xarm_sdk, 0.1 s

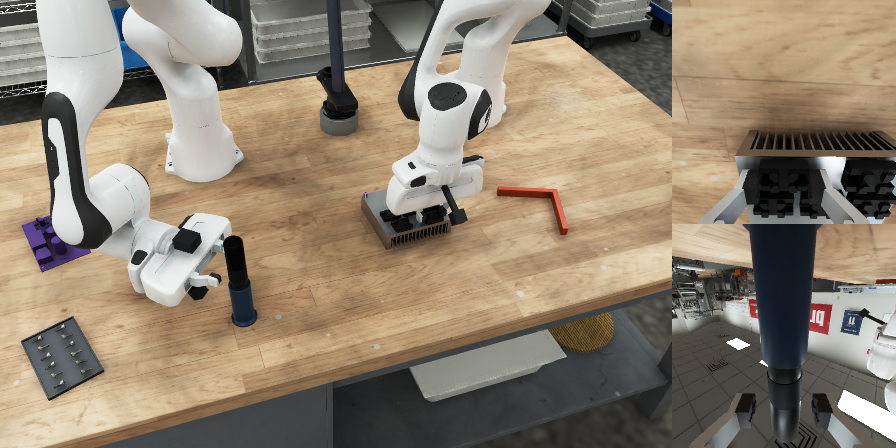R 533 -388 125, 64 77 0, -77 64 1, 47. L 444 60 55, 0 1 -100, 4 -100 -1, 38. Camera 1307 -427 917, -70 22 -68, 30 95 0
right.set_servo_cartesian([533.0, -387.6, 124.7, 102.3, 89.2, 152.4])
right.set_gripper_position(503)
left.set_servo_cartesian([444.4, 60.2, 55.0, -179.2, -0.1, 2.6])
left.set_gripper_position(400)

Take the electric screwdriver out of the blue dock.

right.set_servo_cartesian([544.6, -373.5, 125.4, 106.8, 89.3, 156.8])
left.set_servo_cartesian([444.9, 59.9, 53.3, -179.3, -0.3, 2.6])
left.set_gripper_position(294)
